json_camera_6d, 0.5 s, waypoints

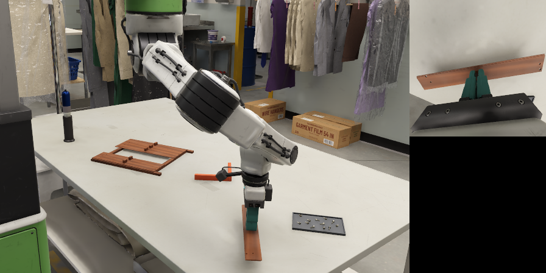R 125 235 1175, -3 95 32, 5 -32 95, 7. Base. Camera 644, 3 -95 -32
{"arm": {"position": [0.125, 0.235, 1.175], "rotation": [-0.998, -0.047, 0.037, 0.050, -0.319, 0.947], "gripper": 0.007}, "base": [0.000, 0.000, 0.000]}

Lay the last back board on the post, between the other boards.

{"arm": {"position": [0.193, 0.158, 1.329], "rotation": [-0.942, -0.134, 0.308, 0.334, -0.293, 0.896], "gripper": 0.005}, "base": [0.000, 0.000, 0.000]}
